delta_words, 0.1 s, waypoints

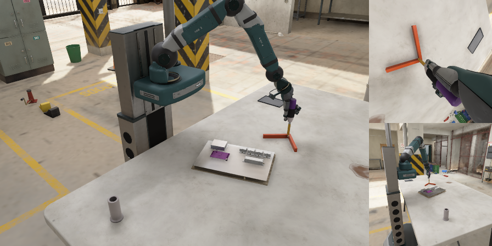R 513 668 1273, 67 51 -54, 9 67 74, 0, tips 70 93 78, 22 55 87, 5 44 73. Base. Camera 815, -2 48 88, 100 4 0

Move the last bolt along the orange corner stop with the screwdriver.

R right 0 tipaway 0t494503501i501498495m500501495 B500500500
